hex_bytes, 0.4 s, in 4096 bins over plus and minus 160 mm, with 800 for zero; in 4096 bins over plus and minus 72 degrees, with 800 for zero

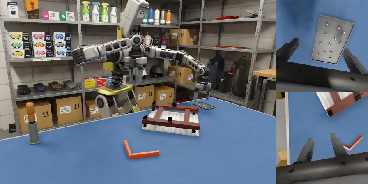R -9 232 1086, 1 100 0, 84 0 -54, 43. L 477 451 1467, -1 100 1, 88 0 47, 110. Base. Camera 507, 0 26 96, 100 -1 0

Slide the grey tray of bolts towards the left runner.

8008008008008008009D07B690B7E28007F97FF000800800800
